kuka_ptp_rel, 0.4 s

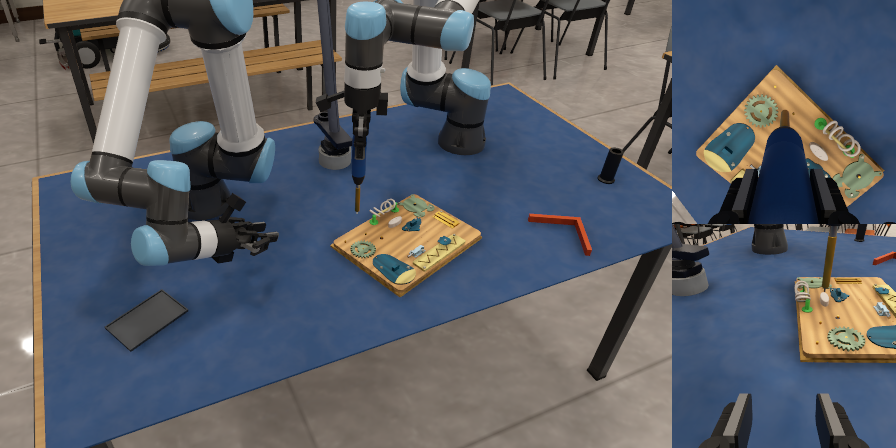R joints -36 11 121 70 59 15, 401 -347 133, -31 86 -40, 94 34 0, 40. L joints 46 15 81 96 90 109, 382 -105 292, -1 0 -100, -89 45 0, 32. Camera 1337 -579 925, -71 31 -63, 40 92 1

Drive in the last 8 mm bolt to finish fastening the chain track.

R: PTP_REL {A1 -0.11, A2 0.05, A3 -0.07, A4 -0.06, A5 0.10, A6 -0.06}
L: PTP_REL {A1 -8.09, A2 -8.13, A3 11.27, A4 3.25, A5 -0.08, A6 0.69}
L: GRIP(0.0)
